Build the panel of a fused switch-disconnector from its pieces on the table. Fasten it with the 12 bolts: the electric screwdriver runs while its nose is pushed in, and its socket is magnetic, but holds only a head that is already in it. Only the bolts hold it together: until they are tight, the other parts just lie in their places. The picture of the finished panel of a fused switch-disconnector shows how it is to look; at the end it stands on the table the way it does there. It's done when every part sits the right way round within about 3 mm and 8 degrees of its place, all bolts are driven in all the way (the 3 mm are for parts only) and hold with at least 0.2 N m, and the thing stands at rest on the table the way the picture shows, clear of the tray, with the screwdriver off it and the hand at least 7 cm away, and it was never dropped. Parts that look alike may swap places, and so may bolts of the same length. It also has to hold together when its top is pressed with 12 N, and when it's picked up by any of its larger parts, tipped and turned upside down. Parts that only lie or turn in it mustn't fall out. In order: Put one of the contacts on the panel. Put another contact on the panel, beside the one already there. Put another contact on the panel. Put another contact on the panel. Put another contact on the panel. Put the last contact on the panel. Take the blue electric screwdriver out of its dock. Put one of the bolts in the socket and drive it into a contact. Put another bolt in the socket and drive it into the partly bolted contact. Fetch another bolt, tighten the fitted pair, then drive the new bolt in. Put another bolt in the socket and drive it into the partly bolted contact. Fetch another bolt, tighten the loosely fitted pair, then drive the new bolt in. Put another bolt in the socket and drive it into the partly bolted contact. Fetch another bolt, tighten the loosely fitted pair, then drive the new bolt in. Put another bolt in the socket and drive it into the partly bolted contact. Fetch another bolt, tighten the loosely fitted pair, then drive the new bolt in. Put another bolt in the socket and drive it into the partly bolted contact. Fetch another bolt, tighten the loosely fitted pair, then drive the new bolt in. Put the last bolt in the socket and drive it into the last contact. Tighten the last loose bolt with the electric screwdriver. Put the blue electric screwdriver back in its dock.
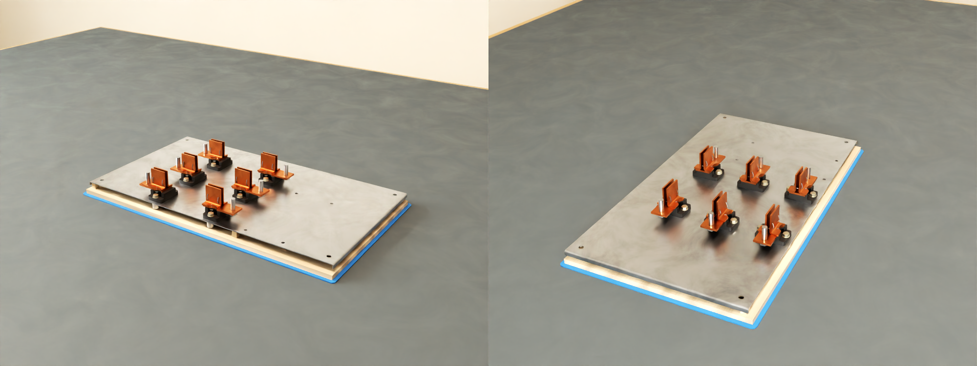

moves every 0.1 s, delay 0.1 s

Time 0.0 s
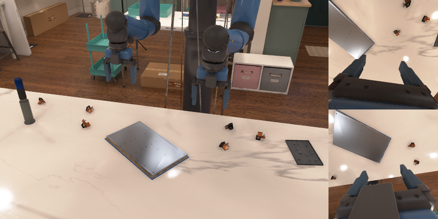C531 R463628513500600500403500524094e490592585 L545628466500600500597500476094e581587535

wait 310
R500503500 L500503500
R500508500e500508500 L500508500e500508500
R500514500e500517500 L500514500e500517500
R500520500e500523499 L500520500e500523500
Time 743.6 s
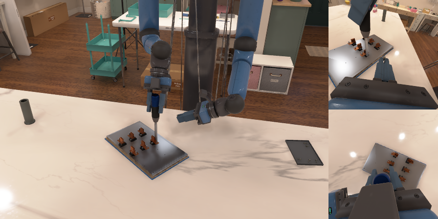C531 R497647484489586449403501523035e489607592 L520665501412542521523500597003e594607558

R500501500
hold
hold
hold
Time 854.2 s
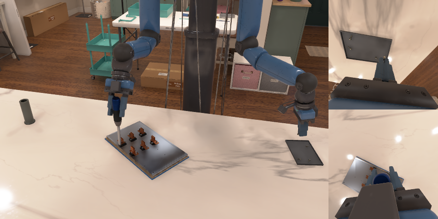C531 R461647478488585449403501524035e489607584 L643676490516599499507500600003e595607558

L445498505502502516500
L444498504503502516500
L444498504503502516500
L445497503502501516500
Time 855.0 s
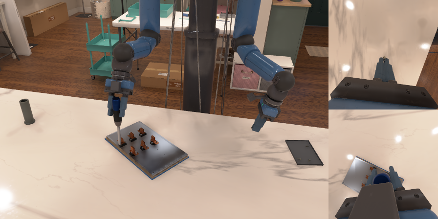C531 R461647478488585449403501524035e489607584 L598674494473596506513497599003e593607566

L446494503502502516500
L446494504502501516500
L446495503503501516500
L447495503503501516500
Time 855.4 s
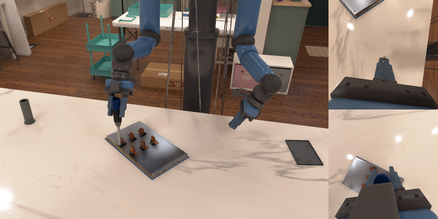C531 R461647478488585449403501524035e489607584 L572671496449586511517498599003e594607568

L447494503502502516500
L446494503502502517500
L445495503502501517500
L447494504502501516500
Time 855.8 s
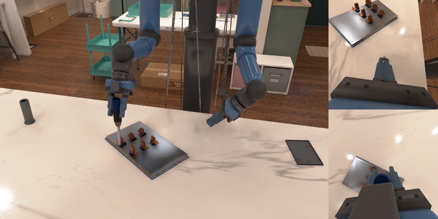C531 R461647478488585449403501524035e489607584 L548668498431571516521498598003e595607566

L450494505502501515500
L456494504502501514500
L463495503502501512500
L473497502502500509500
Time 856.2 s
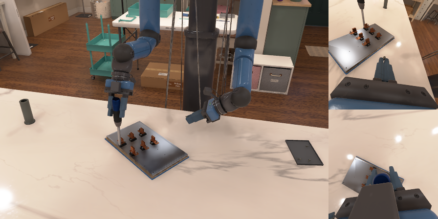C531 R461647478488585449403501524035e489607584 L528665500418554519523500597003e595607562

L482498500501500506500
L490499499
hold
hold
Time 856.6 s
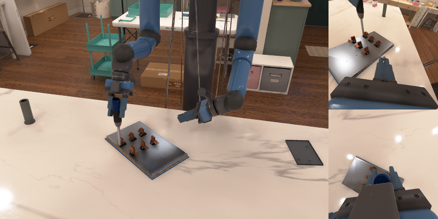C531 R461647478488585449403501524035e489607584 L521665501415548520524501597003e594607559

hold
hold
hold
hold
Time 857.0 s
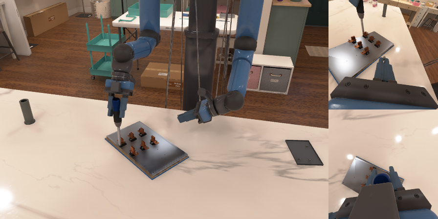C531 R461647478488585449403501524035e489607584 L521665501415548520523501597003e594607559

L500500500
hold
hold
hold
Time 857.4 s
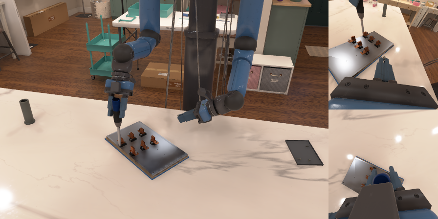C531 R461648478488585449403501524035e489607584 L521665501415548520523501597003e594607559

hold
hold
hold
hold
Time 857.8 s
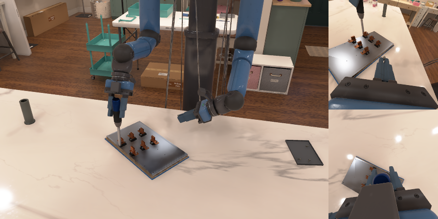C531 R461648478488585449403501524035e489607584 L521665501415548520523501597003e594607559

hold
R500502500
R500501500
R500500500
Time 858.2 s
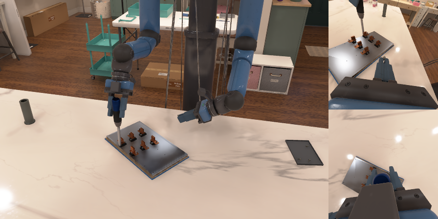C531 R461647478488585449403501524035e489607584 L521665501415548520523500597003e594607559

R500499500
hold
hold
hold
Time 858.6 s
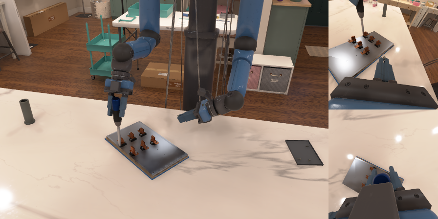C531 R461647478488585449403501524035e489607584 L521665501415548520523500597003e594607559

hold
hold
hold
hold
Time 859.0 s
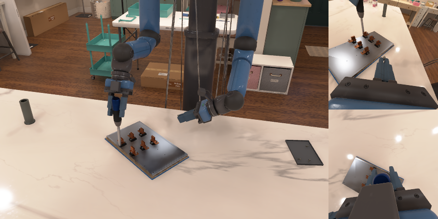C531 R461647478488585449403501524035e489607584 L521665501415548520523500597003e594607559

hold
hold
hold
hold
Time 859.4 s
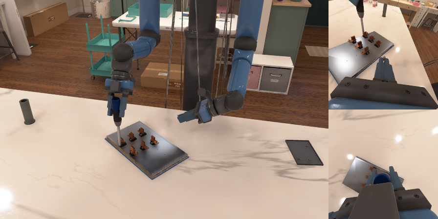C531 R461647478488585449403501524035e489607584 L521665501415548520523500597003e594607559

hold
hold
hold
hold
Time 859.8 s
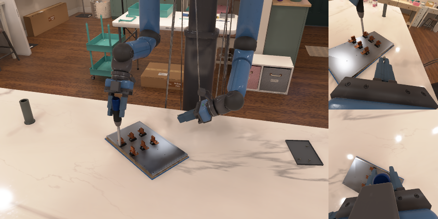C531 R461647478488585449403501524035e489607584 L521665501415548520523500597003e594607559

hold
hold
hold
hold
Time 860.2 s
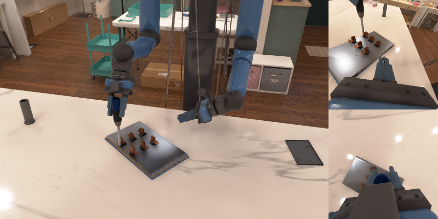C531 R461647478488585449403501524035e489607584 L521665501415548520523500597003e594607559

hold
hold
hold
hold
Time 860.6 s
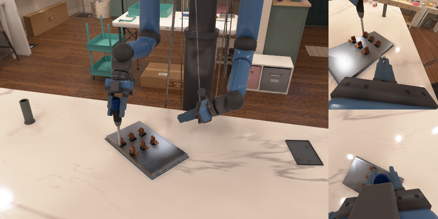C531 R461647478488585449403501524035e489607584 L521665501415548520523500597003e594607559

R501500500
R501499500
R500497500
R500495500
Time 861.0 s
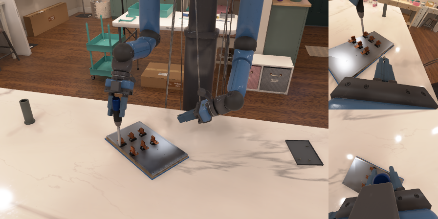C531 R461647478488585449403501524035e489607584 L521665501415548520523500597003e594607559

R500493500
hold
hold
hold
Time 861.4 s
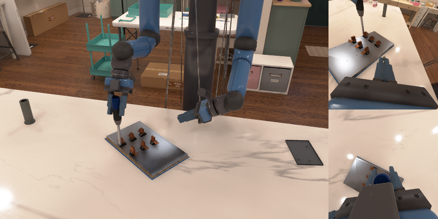C531 R461645478488585449403501524035e489607584 L521665501415548520523500597003e594607559

R500499500
hold
hold
hold
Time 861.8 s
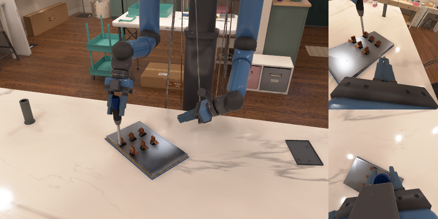C531 R461645478488585449403501524035e489607584 L521665501415548520523500597003e594607559

hold
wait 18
R500497500
R500489500
R501482501
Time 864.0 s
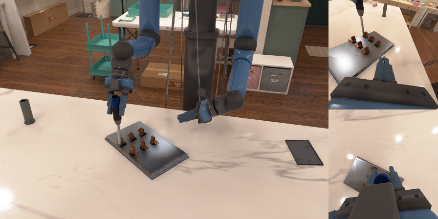C531 R461645478488585449403501524035e489607584 L521665501415548520523500597003e594607559

R505481504
R509485508
R511496510
R510507509
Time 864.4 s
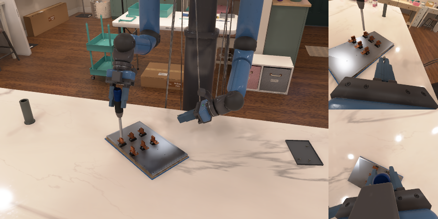C531 R464638480488585449403501524035e489607584 L521665501415548520523500597003e594607559

R505513506
R501513503
R500508501
hold
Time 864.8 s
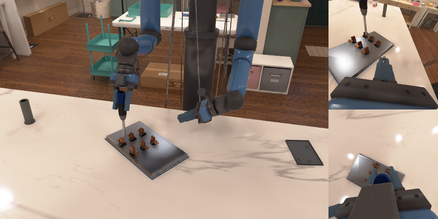C531 R466643482488585449403501524035e490607588 L521665501415548520523500597003e594607559

hold
hold
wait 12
R500500500
R500502500
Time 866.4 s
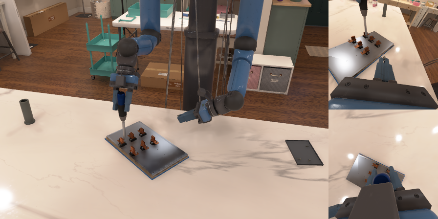C531 R466643482488585449403501524035e490607588 L521665501415548520523500597003e594607559

R500503500
R500502501
R500502501
R500502500
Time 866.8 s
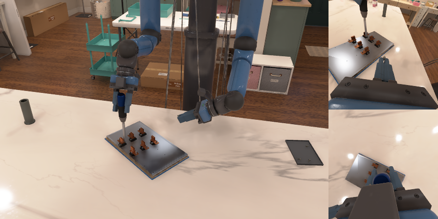C531 R466645482488585449403501524035e490607589 L521665501415548520523500597003e594607559

hold
R500500500
hold
R501500501
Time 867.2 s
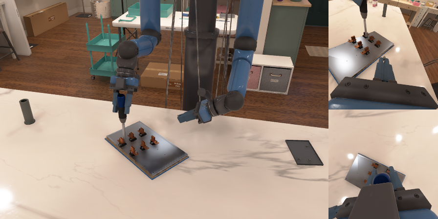C531 R466646482488585449403501524035e490607589 L521665501415548520523500597003e594607559

hold
R500500501
hold
hold
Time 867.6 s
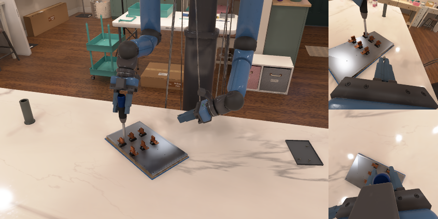C531 R466646482488585449403501524035e491607589 L521665501415548520523500597003e594607559

hold
hold
R501499500
hold
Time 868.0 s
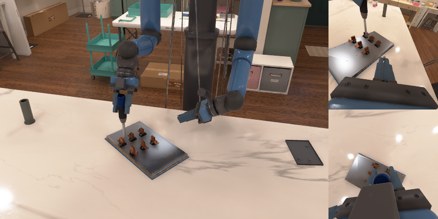C531 R466646482488585449403501524035e491607589 L521665501415548520523500597003e594607559

hold
R500500501
hold
R499500502
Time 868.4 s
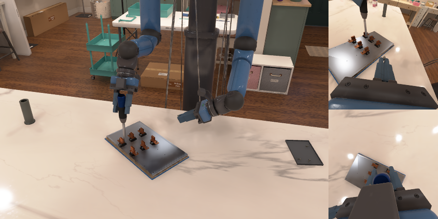C531 R466646482488585449403501524035e491607589 L521665501415548520523500597003e594607559

R499500501
R500500500
hold
hold
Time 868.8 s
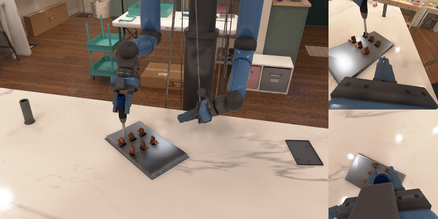C531 R466646482488585449403501524035e491607589 L521665501415548520523500597003e594607559

hold
hold
hold
hold
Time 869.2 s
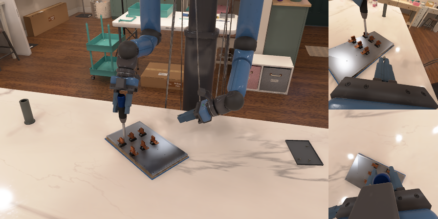C531 R466646482488585449403501524035e491607589 L521665501415548520523500597003e594607559

hold
hold
hold
hold
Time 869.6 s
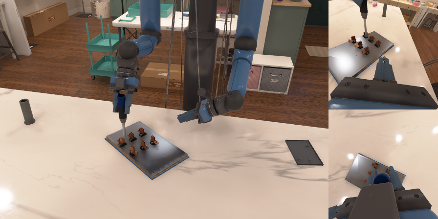C531 R466646482488585449403501524035e491607589 L521665501415548520523500597003e594607559

hold
hold
hold
hold
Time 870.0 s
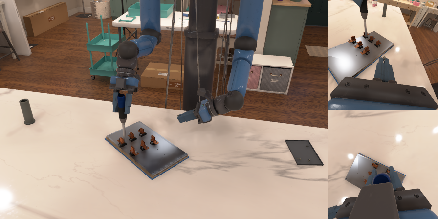C531 R466646482488585449403501524035e491607589 L521665501415548520523500597003e594607559

hold
hold
hold
hold
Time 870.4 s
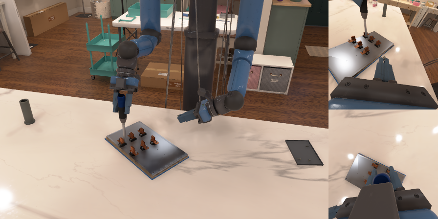C531 R466646482488585449403501524035e491607589 L521665501415548520523500597003e594607559

hold
hold
R500499500
R500498500
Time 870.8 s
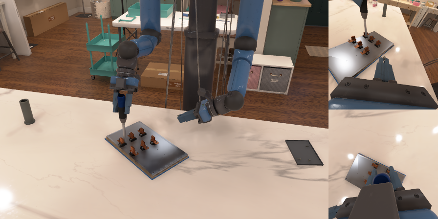C531 R466646482488585449403501524035e491607589 L521665501415548520523500597003e594607559

hold
R500499500
hold
R500500500
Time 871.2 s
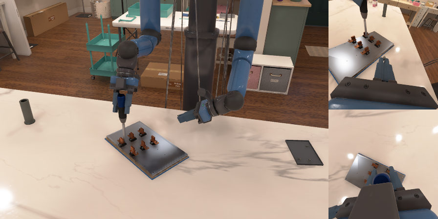C531 R466646482488585449403501524035e490607589 L521665501415548520523500597003e594607559

hold
R501500500
hold
R501500500
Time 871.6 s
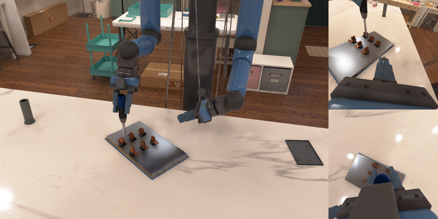C531 R466646482488585449403501524035e490607589 L521665501415548520523500597003e594607559

hold
R500500501
R499500501
R498500501
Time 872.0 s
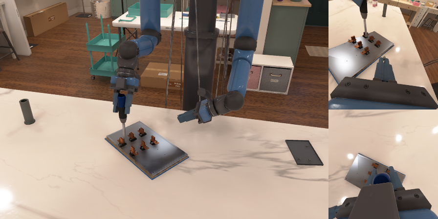C531 R466646482488585449403501524035e490607589 L521665501415548520523500597003e594607559

R499500500
R500500499
R501500498
hold
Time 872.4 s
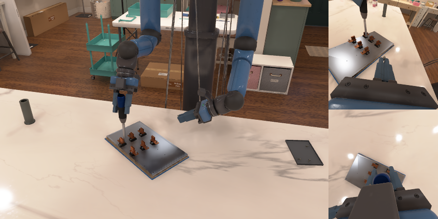C531 R466646482489585449403501524035e490607589 L521665501415548520523500597003e594607559

R500500500
R499500501
hold
hold
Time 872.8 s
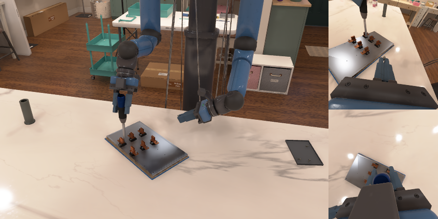C531 R466646482489585449403501524035e490607588 L521665501415548520523500597003e594607559

hold
hold
hold
hold
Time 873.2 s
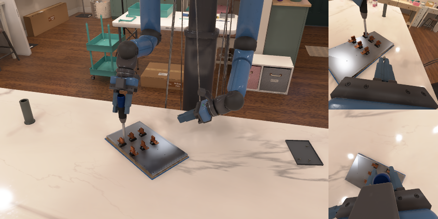C531 R466646482489585449403501524035e490607589 L521665501415548520523500597003e594607559

hold
hold
hold
hold
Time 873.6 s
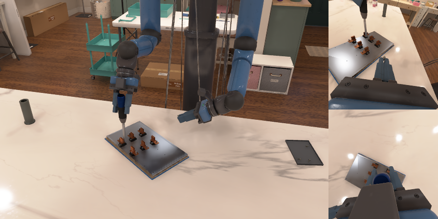C531 R466646482489585449403501524035e490607589 L521665501415548520523500597003e594607559

hold
hold
hold
hold
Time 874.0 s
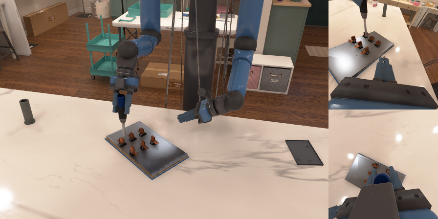C531 R465646482489585449403501524035e490607589 L521665501415548520523500597003e594607559

hold
hold
hold
R500501500
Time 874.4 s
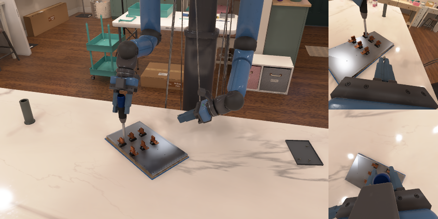C531 R465646482489585449403501524035e490607589 L521665501415548520523500597003e594607559

R501503500
R501504500
R501505501
R501507501
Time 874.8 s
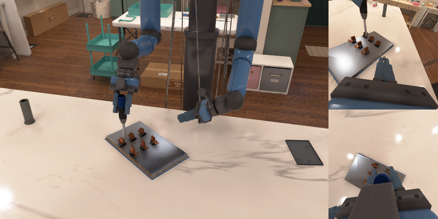C531 R466646482488585449403501524035e490607589 L521665501415548520523500597003e594607559

R500507501
R500506501
hold
R501506500
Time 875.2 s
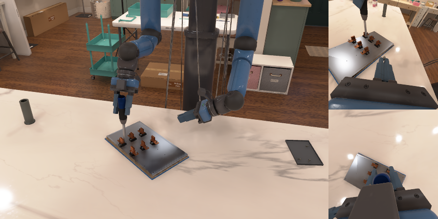C531 R466647482488585448403501524035e491607589 L521665501415548520523501597003e594607559

hold
hold
hold
hold
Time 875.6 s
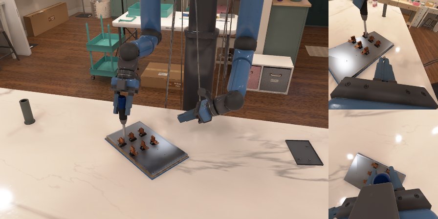C531 R466647482488585449403501524035e491607589 L521665501415548520523501597003e594607559

hold
hold
hold
hold
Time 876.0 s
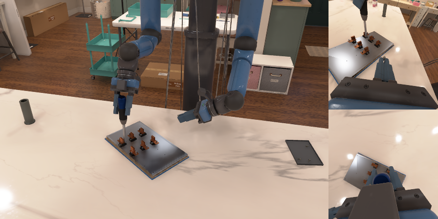C531 R466648482488585449403501524035e491607589 L521665501415548520523501597003e594607559

hold
hold
hold
hold
